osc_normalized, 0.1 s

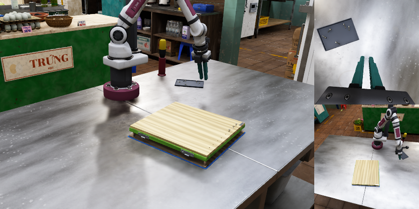R 255 298 88, -2 31 -95, 98 19 4, 13. Camera 1113 -875 559, -65 65 -40, 70 71 2

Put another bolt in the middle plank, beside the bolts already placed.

[-0.097, 0.088, -0.021, -0.070, -0.005, 0.079, 0.68]
